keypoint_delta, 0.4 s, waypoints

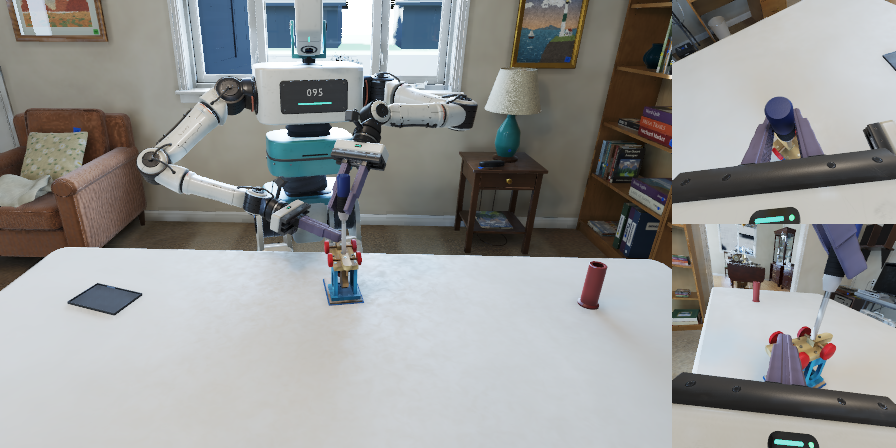R 2 513 1081, 87 20 -44, -45 0 -89, 0. L 11 394 993, -34 70 -63, -88 1 48, 30. Base. Camera 642, 0 40 91, 100 0 0

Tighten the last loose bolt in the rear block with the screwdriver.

R500502500501502503497502495 L501506498526500487474501516 B500500500
